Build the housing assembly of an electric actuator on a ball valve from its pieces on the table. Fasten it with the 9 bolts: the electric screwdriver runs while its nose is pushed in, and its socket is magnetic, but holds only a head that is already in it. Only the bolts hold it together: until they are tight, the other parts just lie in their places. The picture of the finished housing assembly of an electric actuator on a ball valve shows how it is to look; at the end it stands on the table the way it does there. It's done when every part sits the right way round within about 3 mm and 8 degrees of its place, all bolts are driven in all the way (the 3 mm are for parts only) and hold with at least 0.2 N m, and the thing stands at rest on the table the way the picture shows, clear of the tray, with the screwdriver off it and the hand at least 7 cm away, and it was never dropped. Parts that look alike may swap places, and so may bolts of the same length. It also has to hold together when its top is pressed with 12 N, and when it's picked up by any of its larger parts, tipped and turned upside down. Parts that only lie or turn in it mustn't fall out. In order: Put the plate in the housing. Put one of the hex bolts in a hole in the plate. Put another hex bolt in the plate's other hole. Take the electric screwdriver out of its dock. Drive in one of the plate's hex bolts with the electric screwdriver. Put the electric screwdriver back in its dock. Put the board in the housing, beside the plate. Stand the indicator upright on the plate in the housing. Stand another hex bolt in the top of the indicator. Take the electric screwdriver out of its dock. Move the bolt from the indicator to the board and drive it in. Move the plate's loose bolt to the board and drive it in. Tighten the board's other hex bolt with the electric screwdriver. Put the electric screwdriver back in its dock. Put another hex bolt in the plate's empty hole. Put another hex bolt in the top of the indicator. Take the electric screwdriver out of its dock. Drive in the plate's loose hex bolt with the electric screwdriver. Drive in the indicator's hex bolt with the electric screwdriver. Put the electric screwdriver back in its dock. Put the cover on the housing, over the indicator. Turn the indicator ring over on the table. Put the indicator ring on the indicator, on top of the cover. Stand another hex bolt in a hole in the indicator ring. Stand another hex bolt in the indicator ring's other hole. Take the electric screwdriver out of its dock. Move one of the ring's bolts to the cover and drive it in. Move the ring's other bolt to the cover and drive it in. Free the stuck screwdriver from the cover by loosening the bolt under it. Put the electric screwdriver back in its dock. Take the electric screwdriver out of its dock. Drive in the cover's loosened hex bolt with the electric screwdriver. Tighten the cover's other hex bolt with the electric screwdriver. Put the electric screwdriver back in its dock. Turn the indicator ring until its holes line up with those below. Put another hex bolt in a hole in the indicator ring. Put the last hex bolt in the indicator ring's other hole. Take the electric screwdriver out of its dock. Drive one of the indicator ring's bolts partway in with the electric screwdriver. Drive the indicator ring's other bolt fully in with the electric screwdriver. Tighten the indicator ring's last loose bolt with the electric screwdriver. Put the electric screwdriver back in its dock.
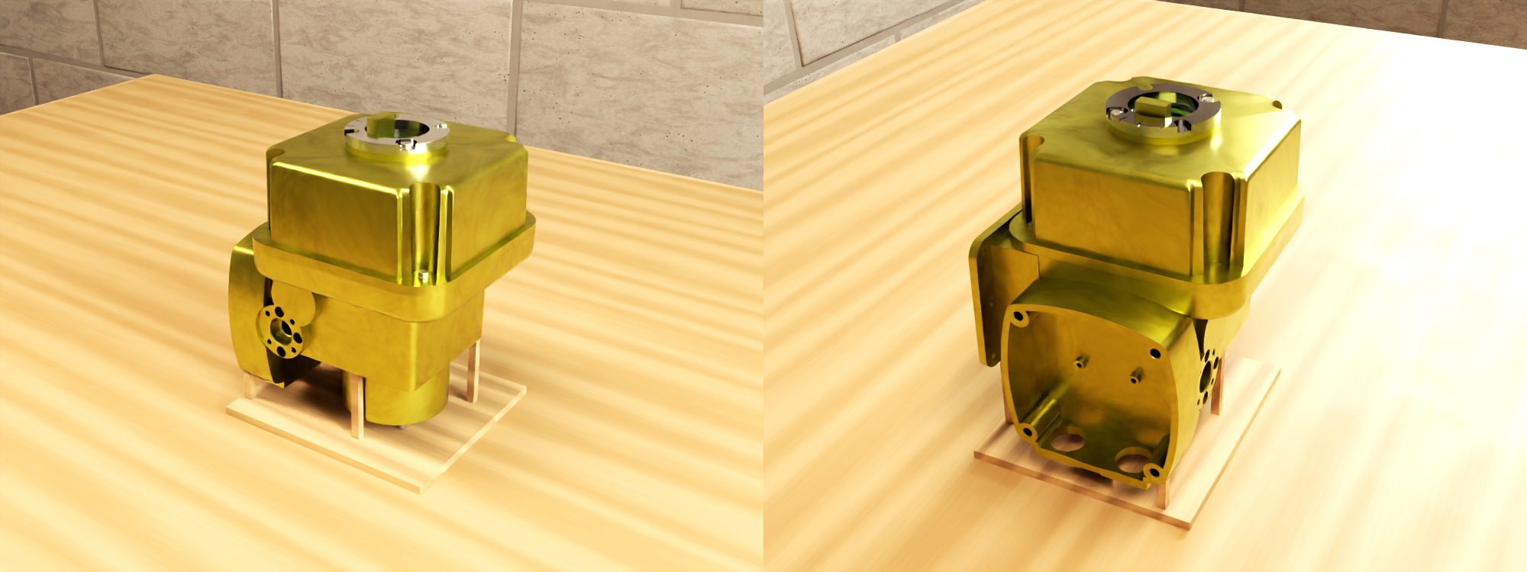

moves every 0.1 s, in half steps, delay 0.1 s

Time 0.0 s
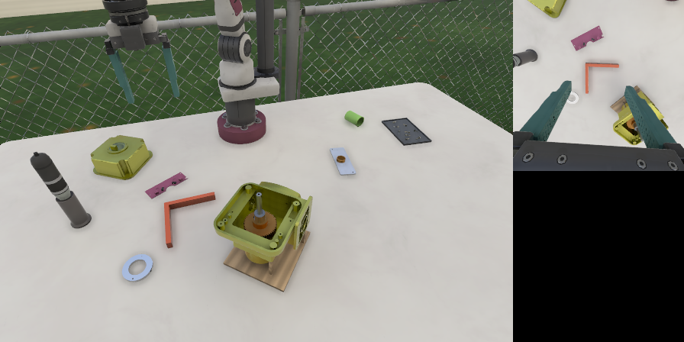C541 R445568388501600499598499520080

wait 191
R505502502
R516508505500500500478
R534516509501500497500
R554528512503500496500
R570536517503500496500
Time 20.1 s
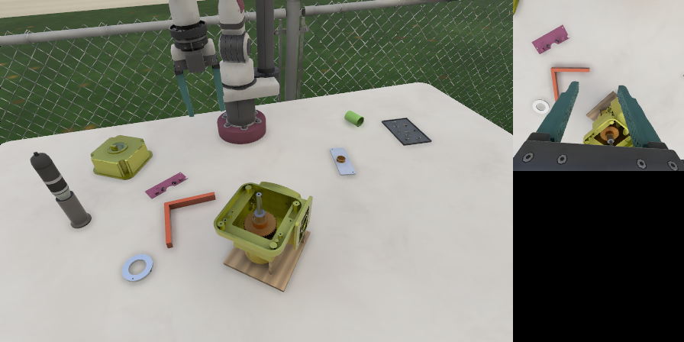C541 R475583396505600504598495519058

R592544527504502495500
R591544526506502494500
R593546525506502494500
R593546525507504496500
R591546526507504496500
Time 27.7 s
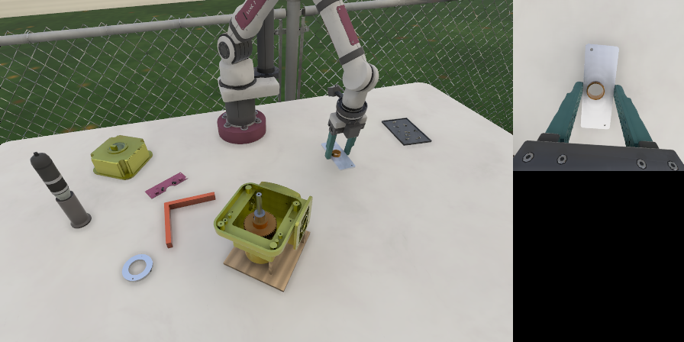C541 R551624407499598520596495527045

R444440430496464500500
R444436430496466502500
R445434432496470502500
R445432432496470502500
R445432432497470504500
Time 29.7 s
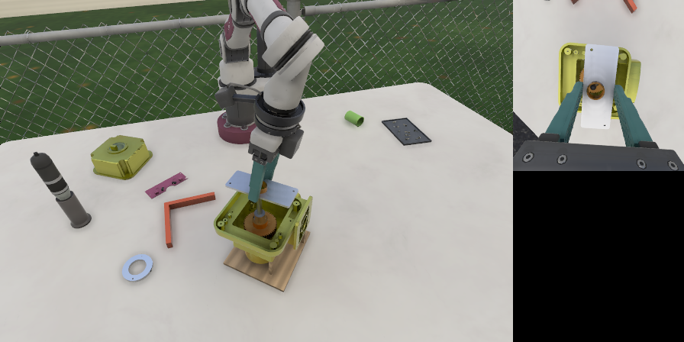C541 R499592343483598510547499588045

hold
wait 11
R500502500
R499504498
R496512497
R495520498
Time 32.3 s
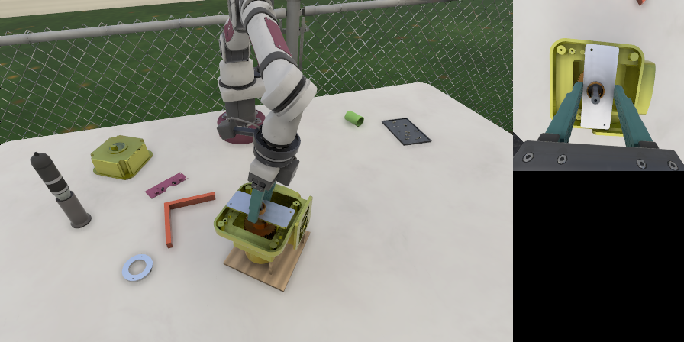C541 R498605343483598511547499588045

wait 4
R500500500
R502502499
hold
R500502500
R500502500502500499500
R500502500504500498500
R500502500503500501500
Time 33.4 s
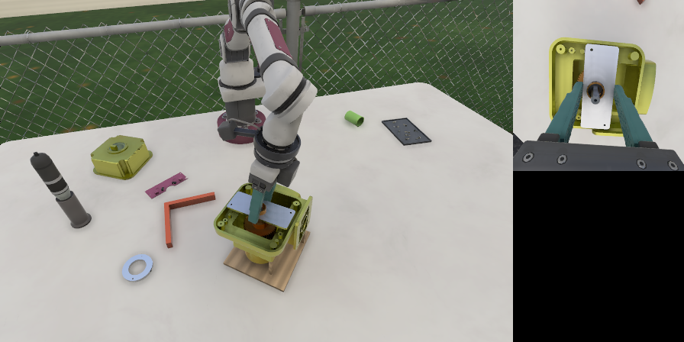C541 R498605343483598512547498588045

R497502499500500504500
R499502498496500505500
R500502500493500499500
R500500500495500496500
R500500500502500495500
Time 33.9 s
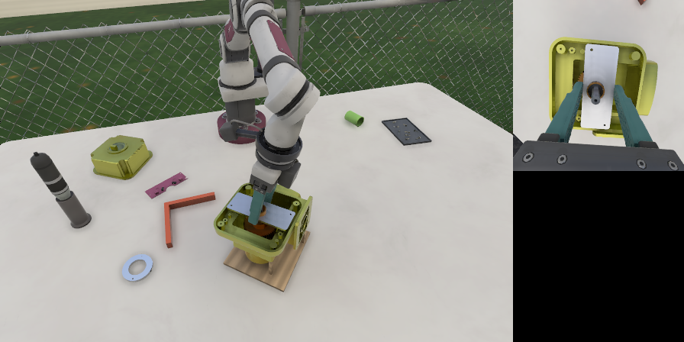C541 R498606343482598509548500588045

R501502502505500497500
R501502502504500500500
R500502500502500504500
R500504500501500506500
R500504500499500503500
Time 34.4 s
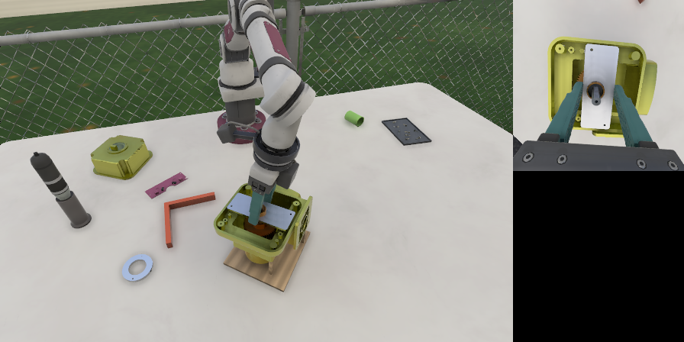C541 R498606343483598512547498588045

R499504498497500499500
R498506501498500496500
R500506500
R500508500
R500510500
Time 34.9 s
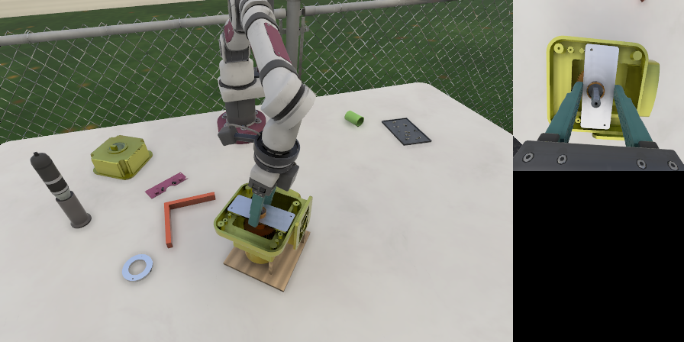C541 R498608343483598511548499588045

R500508500
R500506500
R499504498
R499504498
hold
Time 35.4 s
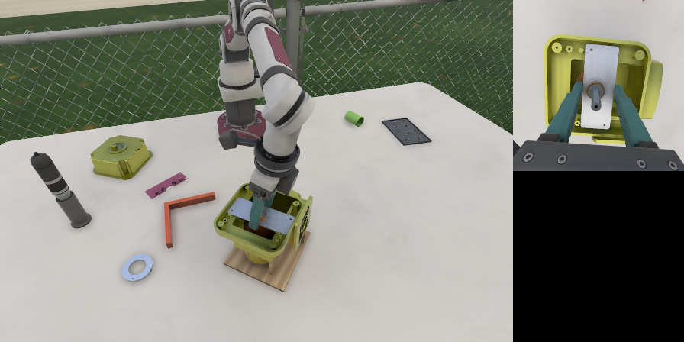C541 R498610343483598511548498588045

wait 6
R499504498500500500514
R499504498500500500508
hold
hold
R500500500
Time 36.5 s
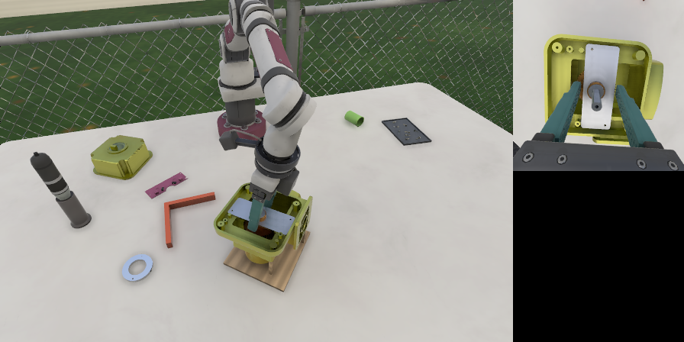C541 R498610342483598511548499588053

hold
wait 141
R500496500
R500490500
R500482500
R504476500
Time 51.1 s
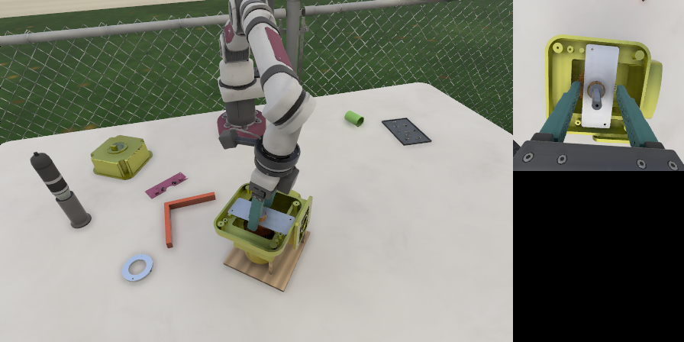C541 R498608342483598511548499588053

R513468500501500497500
R525462500502502495460
R546460505506506490460
R567464514509510484460
R585472527512514480471
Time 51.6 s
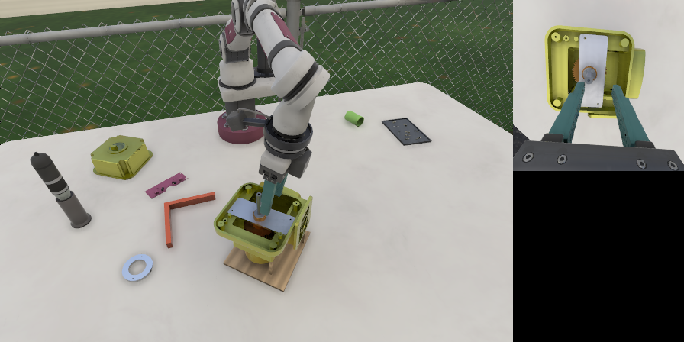C541 R507599344490598515550492586026

R596480539516520475500
R600490550520522473500
R600500559522524474500
R598506568526526477500
R594510572527528479500
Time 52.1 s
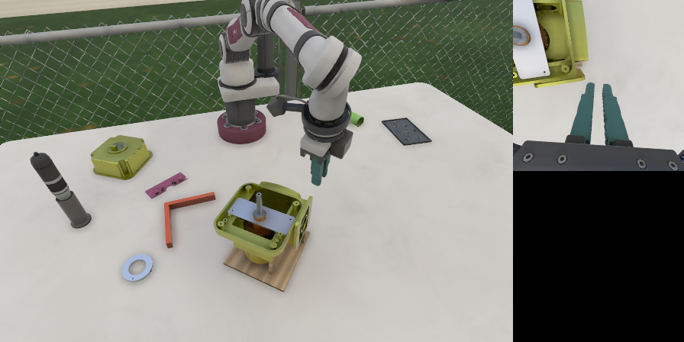C541 R532596357514594531562467571012

R591512576528530480500
R591514576532532483500
R587518576533532485500
R583520578535532488500
R583524578535534493500
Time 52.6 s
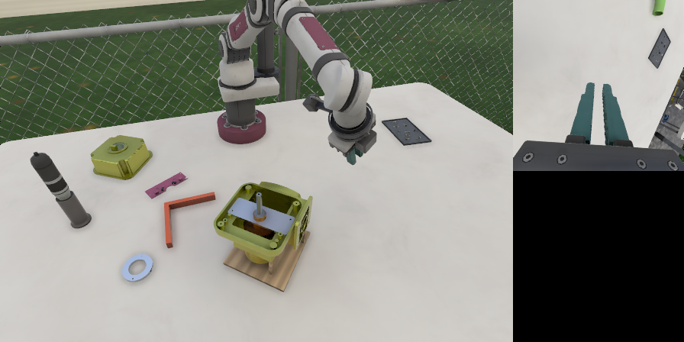C541 R555600377537580548572443540012

R583526578536534494500
R580528580537534496500
R577528579537534501500
R574528578538534502500
R574528578539534504500
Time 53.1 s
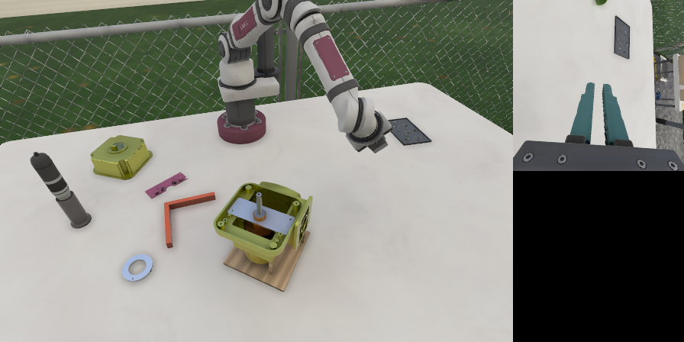C541 R576607397553563557577436498012

R574530578538536507500
R572532579540536510500
R571532577539534513500
R572534575539534513500
R572534575538536516500
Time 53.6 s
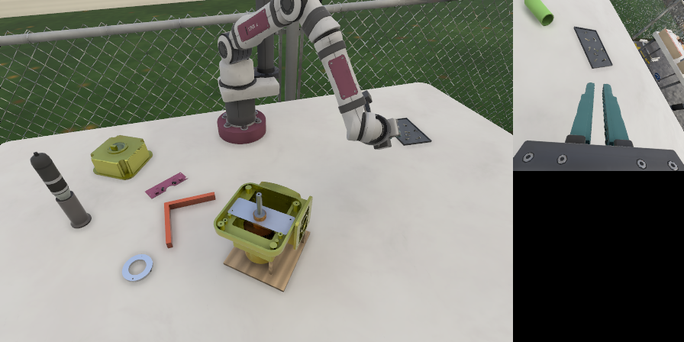C541 R595615417565548559576452455012

R570534576539536518500
R569536577538536520500
R567540577538534520500
R561542571534534520500
R554542562531530520500
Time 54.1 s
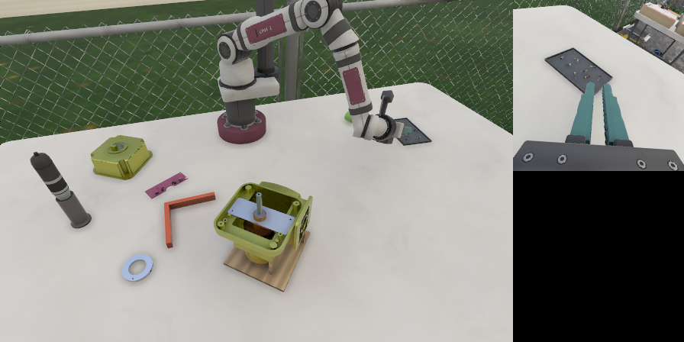C541 R613625436574542553562485423012

R540538544522522515500
R526532531515514510500
R513526516507508505500
R505518504
hold
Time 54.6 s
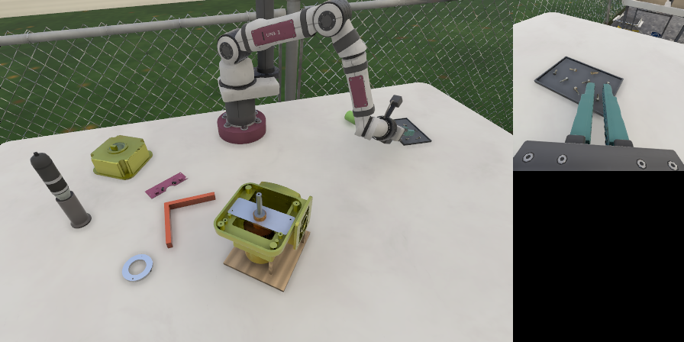C541 R619632443577541549554500416012

hold
hold
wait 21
R500504500500502500500
R501508502500504500500
R503512501500506500500
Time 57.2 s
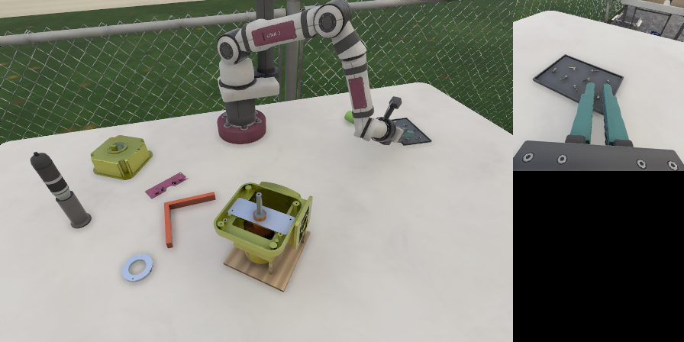C541 R619633443577542548553500415012

R504518500500506500500
R504520500500506500500
R504520500
R502516499500502500500
R500510500
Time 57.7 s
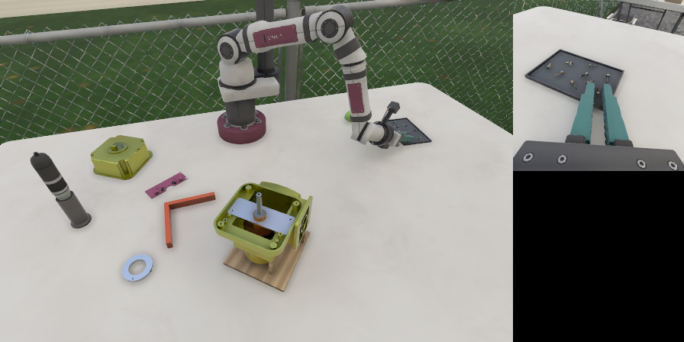C541 R620638443579541545549500413012

R500504500
hold
hold
R498504501499500503488
hold
hold
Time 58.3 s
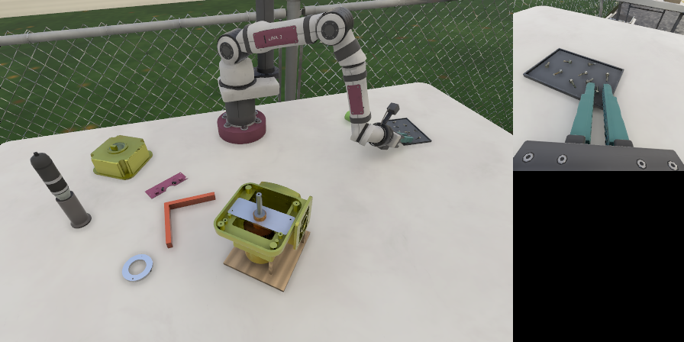C541 R620638443579541545549500413007

hold
hold
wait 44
R500502500
R500496500
R497488499500500500500
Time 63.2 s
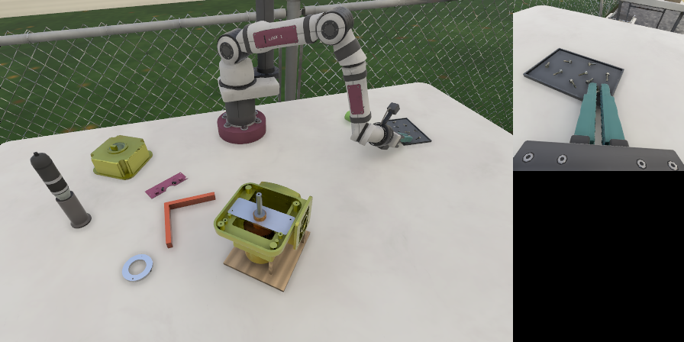C541 R620638443579542545549500413006

R487476493
R473470483503496501500
R454468470504494503500
R438468456506492503500
R424468448506490506500
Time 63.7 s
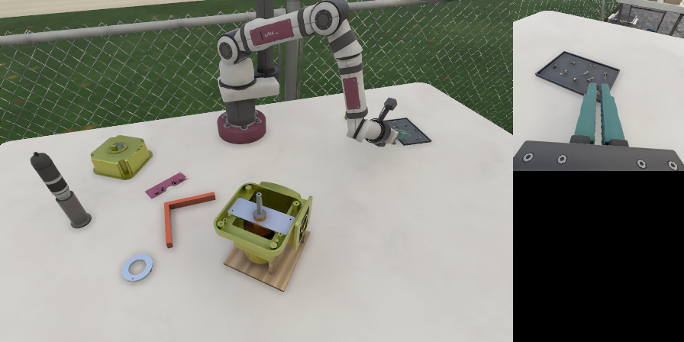C541 R611630437578542548551503414006

R417466443505488509500
R413466440504488512500
R410468439502490512500
R410468439501492515500
R413468440501492518500
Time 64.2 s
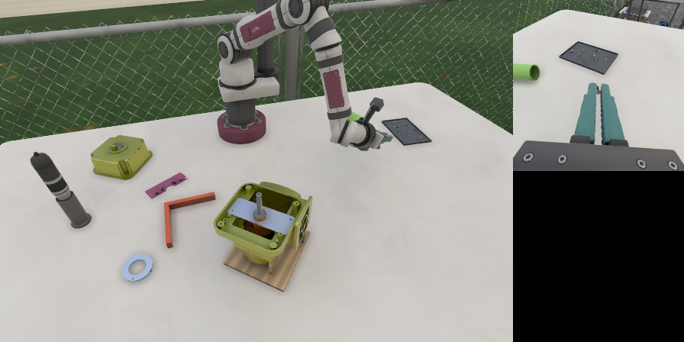C541 R588621422570547554557510418006

R413470440500494521500
R411470437499496523500
R412470434495496525500
R415470435494498526500
R413470436495502528500
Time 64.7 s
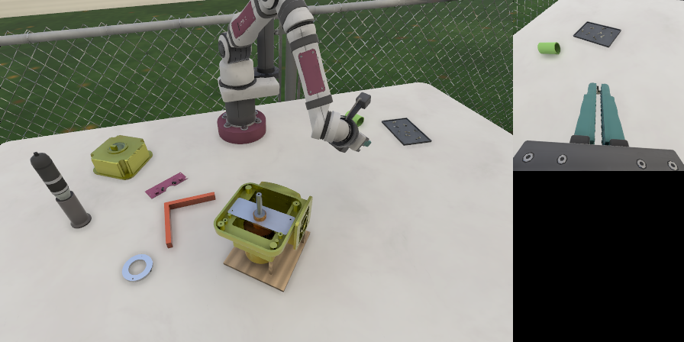C541 R566613405558561555556519420006

R412472434494504531500
R411470432493506533500
R412472434491508534500
R410474435490510535500
R410474435488512536500
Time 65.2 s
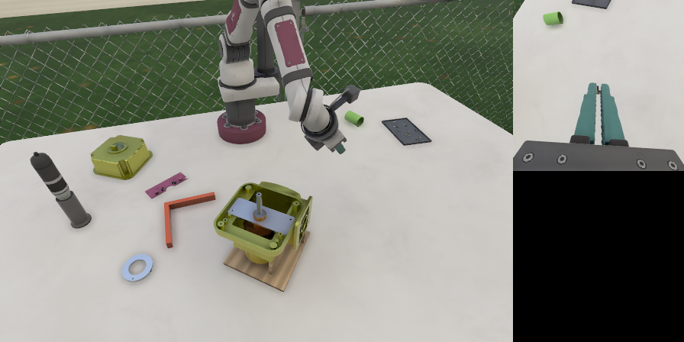C541 R543606388542578547544527415006

R410476435487516539500
R410476435485518540500
R409478433485522540500
R408480431484524543500
R406484428483526544500
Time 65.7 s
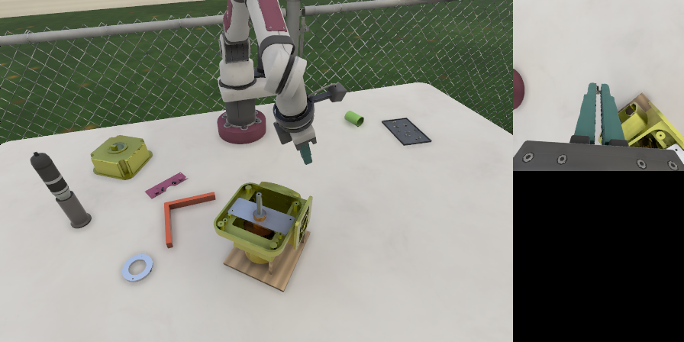C541 R520600372519593531519528406006

R407486425482530542500
R405488426480532543500
R405492426478534544500
R407494430477534542500
R416502437480532538500
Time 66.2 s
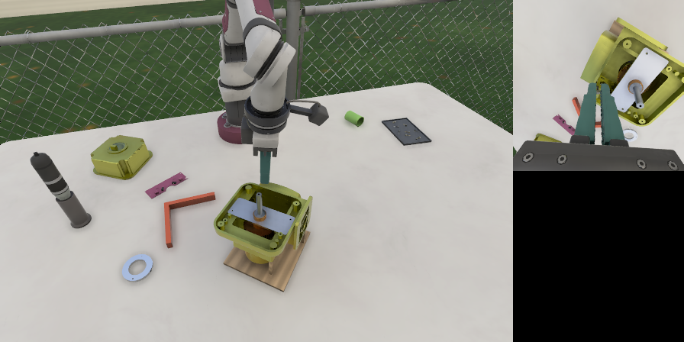C541 R496597353491598515483513402006

R434510449482524530500
R454518466486516521500
R474524482492508511500
R488524491497504506500
R495518496
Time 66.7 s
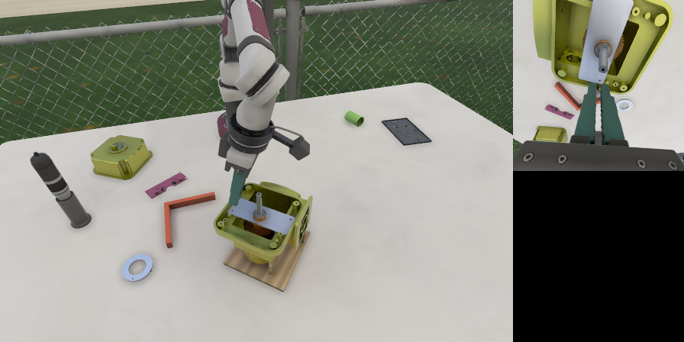C541 R485602345476597508469500405006

R497508499500500500500
hold
R500500500
hold
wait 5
R500502500498500501500
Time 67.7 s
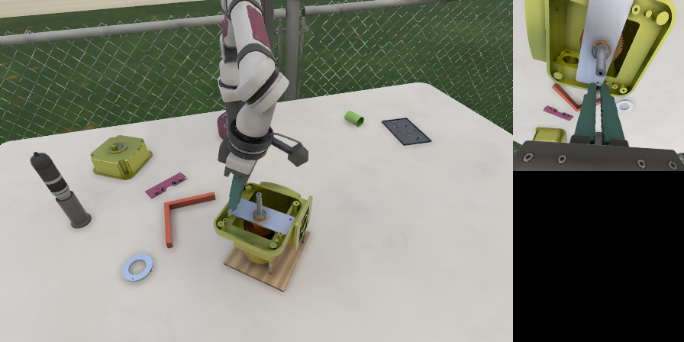C541 R485603345476597508469500405006

R500506500495500503500
R501508502492500502500
R501510502492500502500
R501510502492500502500
R500508500
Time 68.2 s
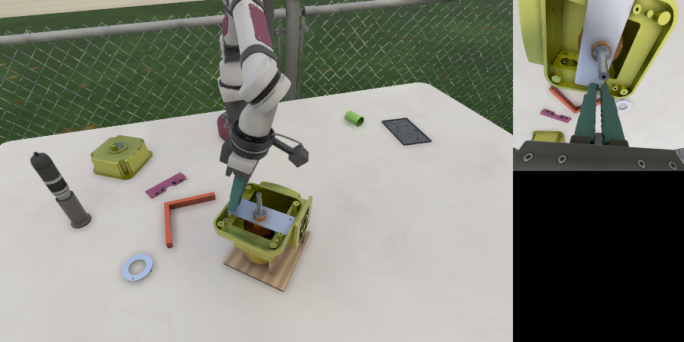C541 R485605346474597502468494405006

hold
R499502498
R500502500
R501502502
hold
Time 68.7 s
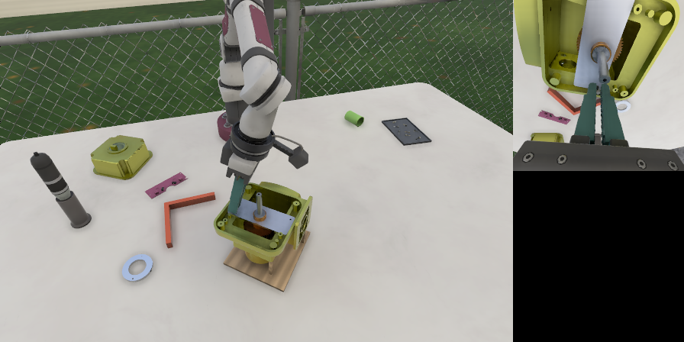C541 R485606346474597502468493405006

R499502503
hold
R498502501
R497500499
R498500496
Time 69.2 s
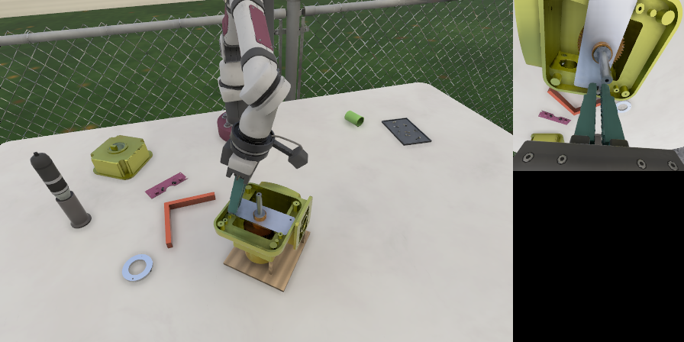C541 R485606346474597502468493405006

R501500497
hold
R501500502
R501502502
R500502500
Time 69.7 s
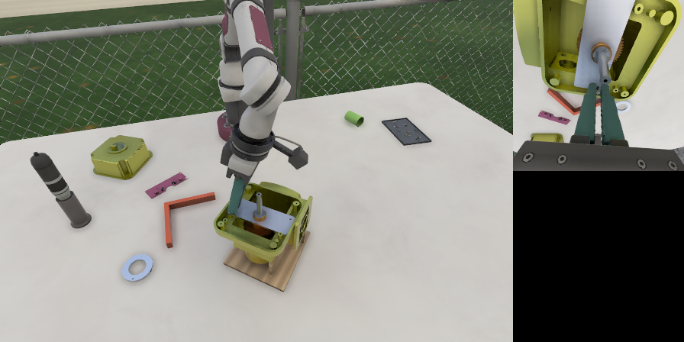C541 R485606346474597502468493405006

R500502500
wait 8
R500502500
hold
R500504500
R498504501
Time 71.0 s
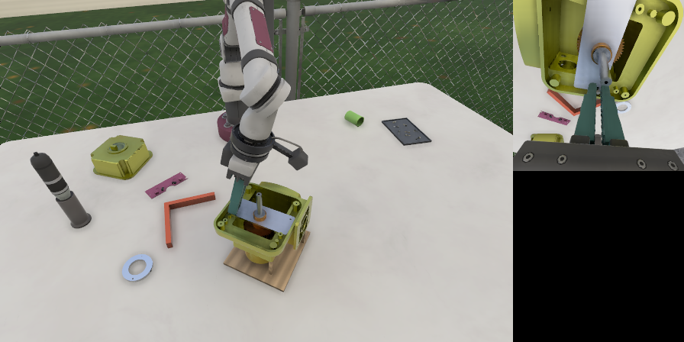C541 R485607346474597502468493405006

R500504500
hold
hold
hold
R501500502
hold
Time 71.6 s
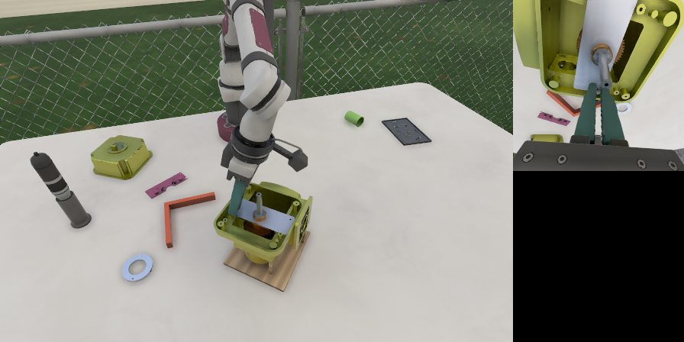C541 R485608346474597502468493405006

R498500501
R497500499
hold
R501500497
hold
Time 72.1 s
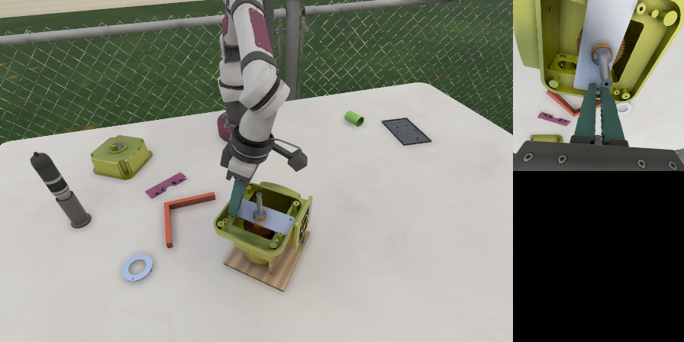C541 R485608346474597502468493405006

hold
R501500502
hold
hold
hold
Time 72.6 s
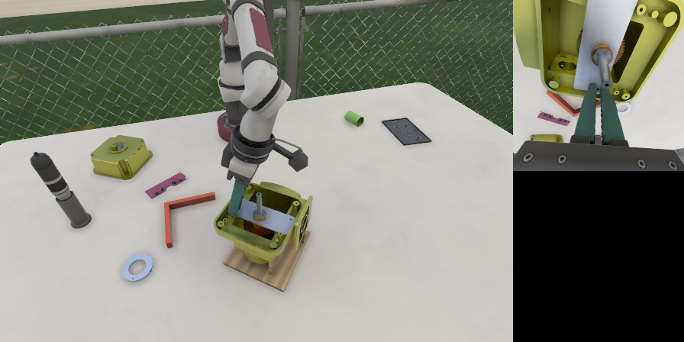C541 R485608346474597502468493405006

hold
R500500500500500500514
R500500500500500500504
hold
hold
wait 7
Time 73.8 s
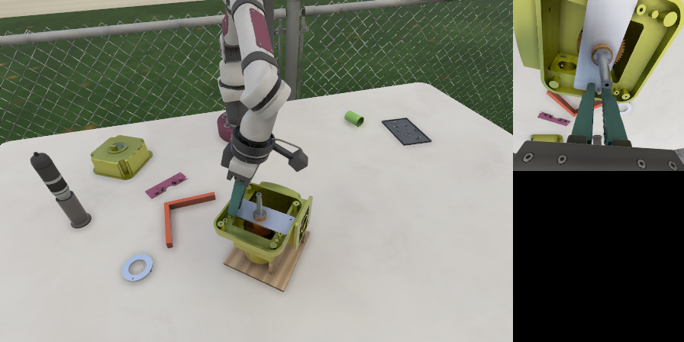C541 R485608346474597502468493405010

hold
hold
hold
hold
hold
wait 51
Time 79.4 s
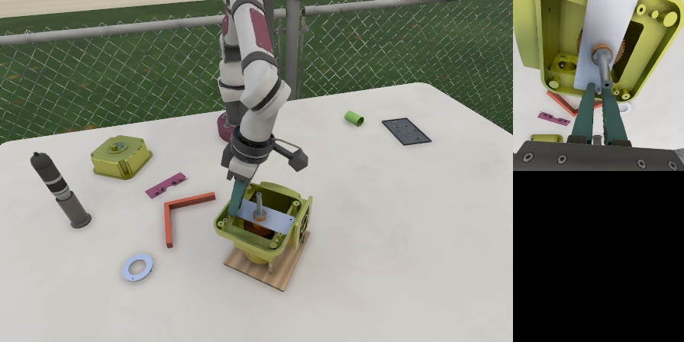C541 R485608346474597502468493405010

hold
hold
hold
hold
hold
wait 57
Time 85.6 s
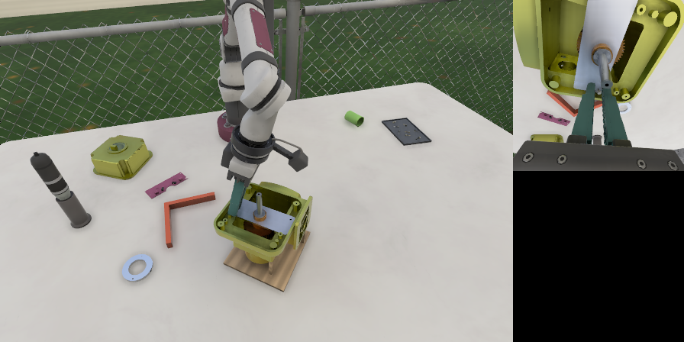C541 R485608346474597502468493405010

hold
hold
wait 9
R500498500
R500494500
R502488499
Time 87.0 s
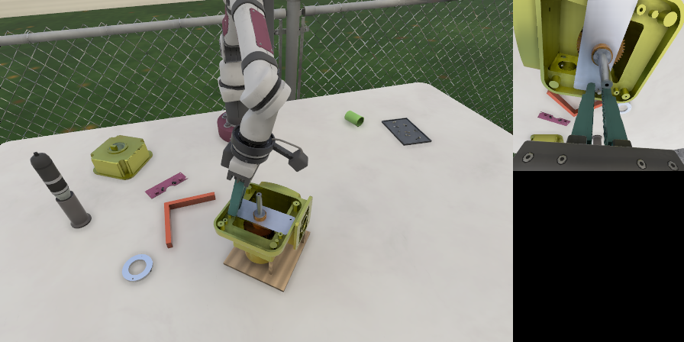C541 R485607346474597502468493405010

R504482500
R516478509503496496500
R529476521506490490500
R546478539513482482500
R564484556518474474500
